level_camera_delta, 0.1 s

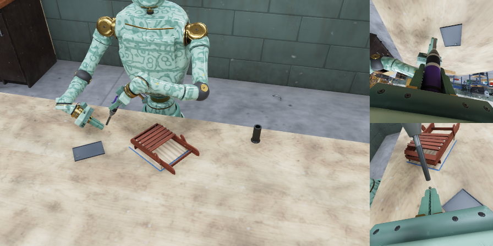R -425 1122 1301, 79 60 -11, -14 0 -99, 2. L -344 978 1289, -73 68 10, -14 0 -99, 32. Base. Camera 1214, 0 65 76, 100 0 0

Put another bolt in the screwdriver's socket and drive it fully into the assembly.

R503496500500500500498 L495499503500500503469 B500500500
